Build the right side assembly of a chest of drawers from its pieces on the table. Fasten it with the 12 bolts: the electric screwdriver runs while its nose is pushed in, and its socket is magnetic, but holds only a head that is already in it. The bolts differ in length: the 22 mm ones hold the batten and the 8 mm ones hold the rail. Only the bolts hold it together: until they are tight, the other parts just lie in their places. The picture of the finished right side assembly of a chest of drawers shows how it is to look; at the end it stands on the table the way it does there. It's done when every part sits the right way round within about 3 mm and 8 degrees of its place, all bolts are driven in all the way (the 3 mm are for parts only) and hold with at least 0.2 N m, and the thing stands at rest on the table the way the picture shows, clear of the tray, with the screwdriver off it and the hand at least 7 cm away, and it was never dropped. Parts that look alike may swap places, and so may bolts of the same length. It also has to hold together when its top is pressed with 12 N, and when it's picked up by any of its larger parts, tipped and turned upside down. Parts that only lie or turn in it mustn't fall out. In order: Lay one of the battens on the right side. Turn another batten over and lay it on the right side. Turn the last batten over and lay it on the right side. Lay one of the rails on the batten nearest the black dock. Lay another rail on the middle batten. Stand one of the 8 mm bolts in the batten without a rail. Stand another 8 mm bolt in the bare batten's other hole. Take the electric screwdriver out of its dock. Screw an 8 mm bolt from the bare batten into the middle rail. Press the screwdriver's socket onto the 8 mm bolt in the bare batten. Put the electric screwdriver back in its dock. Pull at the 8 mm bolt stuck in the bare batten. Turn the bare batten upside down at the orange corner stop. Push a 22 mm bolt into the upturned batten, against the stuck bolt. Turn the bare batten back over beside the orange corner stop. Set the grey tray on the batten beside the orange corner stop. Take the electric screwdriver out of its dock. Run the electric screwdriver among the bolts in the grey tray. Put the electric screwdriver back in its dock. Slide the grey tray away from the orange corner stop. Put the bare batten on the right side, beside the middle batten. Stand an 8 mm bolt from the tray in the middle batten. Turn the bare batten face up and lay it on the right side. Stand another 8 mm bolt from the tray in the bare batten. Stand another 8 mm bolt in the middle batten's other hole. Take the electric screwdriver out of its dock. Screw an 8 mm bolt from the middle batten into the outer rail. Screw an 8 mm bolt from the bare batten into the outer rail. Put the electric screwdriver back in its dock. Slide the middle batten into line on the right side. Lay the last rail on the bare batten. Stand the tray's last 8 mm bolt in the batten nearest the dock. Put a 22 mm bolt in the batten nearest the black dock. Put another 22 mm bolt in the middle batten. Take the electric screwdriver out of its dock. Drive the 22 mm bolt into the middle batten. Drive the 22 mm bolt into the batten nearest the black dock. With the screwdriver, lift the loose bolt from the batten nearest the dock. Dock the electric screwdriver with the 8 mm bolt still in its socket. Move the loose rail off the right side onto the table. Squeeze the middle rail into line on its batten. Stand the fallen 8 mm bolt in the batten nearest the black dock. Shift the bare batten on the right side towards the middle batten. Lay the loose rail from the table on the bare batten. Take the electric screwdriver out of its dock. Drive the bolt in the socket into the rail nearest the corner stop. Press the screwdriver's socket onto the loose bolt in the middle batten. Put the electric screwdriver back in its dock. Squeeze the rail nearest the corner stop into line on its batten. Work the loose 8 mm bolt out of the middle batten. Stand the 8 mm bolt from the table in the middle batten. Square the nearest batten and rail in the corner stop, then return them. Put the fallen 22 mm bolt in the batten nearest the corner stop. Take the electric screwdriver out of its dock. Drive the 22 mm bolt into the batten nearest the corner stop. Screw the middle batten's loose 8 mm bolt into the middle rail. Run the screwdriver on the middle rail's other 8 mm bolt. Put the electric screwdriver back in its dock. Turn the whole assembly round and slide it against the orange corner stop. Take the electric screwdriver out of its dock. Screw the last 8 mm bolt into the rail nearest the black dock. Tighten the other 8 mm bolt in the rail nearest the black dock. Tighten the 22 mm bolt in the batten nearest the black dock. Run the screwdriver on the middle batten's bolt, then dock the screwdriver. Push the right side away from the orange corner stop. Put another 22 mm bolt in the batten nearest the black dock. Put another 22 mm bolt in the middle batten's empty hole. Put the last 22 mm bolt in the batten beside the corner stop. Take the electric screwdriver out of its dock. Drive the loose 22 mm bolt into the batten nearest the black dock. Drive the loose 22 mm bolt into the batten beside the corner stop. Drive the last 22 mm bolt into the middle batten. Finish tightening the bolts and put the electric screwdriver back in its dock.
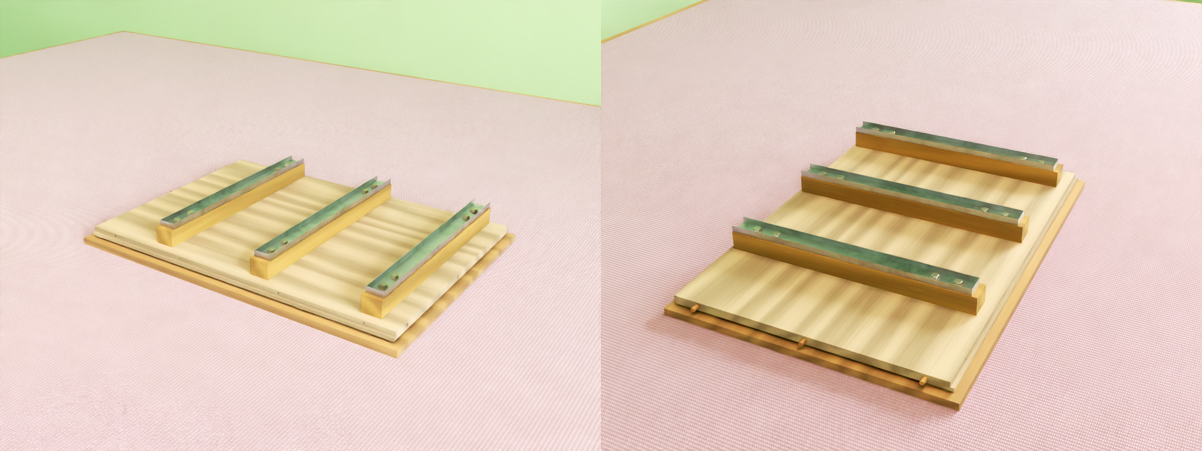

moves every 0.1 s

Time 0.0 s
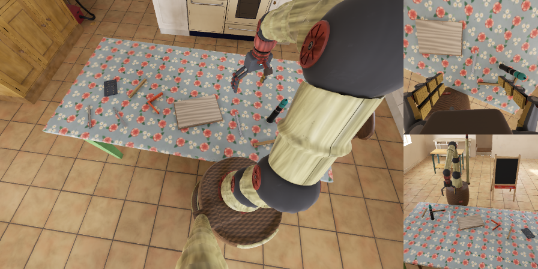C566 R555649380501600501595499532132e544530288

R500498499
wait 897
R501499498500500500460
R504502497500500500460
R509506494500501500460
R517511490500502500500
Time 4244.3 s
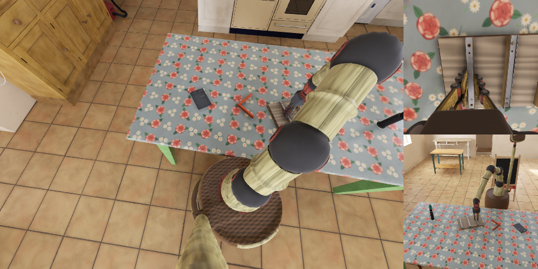C566 R632706377500600501597499523016e586561319

hold
hold
hold
hold
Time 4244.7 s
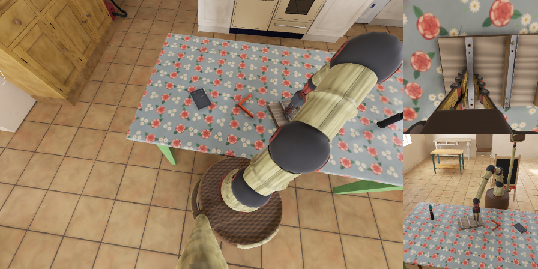C566 R632706377500600501597499523016e586561319

hold
hold
hold
hold
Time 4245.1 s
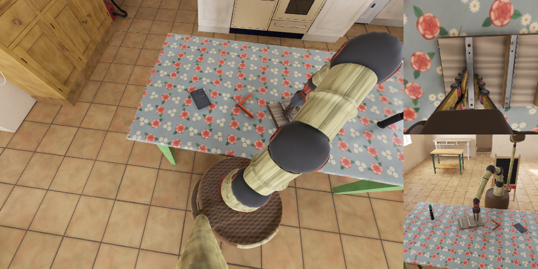C566 R632706377500600501597499523016e586561319

hold
hold
hold
hold
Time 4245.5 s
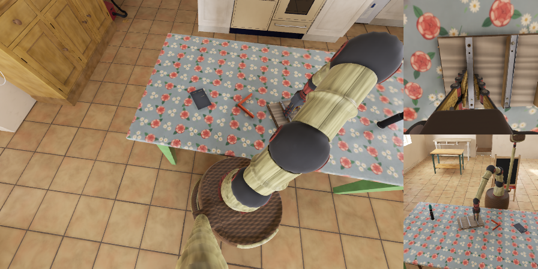C566 R632706377500600501597499523016e586561319

hold
hold
hold
hold
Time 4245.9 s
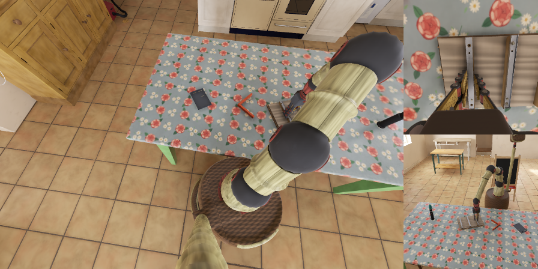C566 R632706377500600501597499523016e586561319

hold
hold
hold
hold
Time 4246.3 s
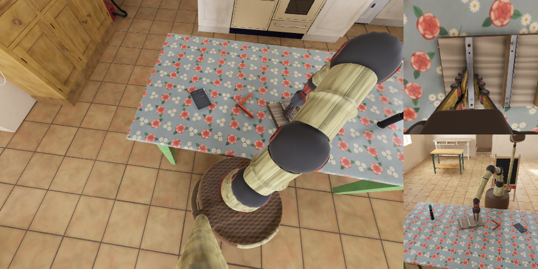C566 R632706377500600501597499523016e586561319

hold
hold
hold
hold
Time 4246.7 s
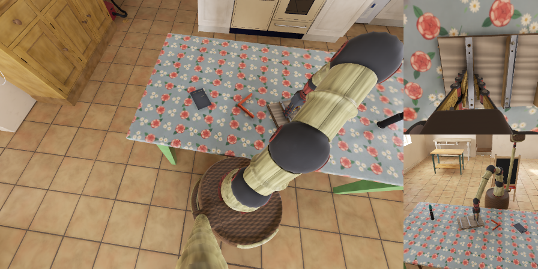C566 R632706377500600501597499523016e586561319

hold
hold
hold
hold
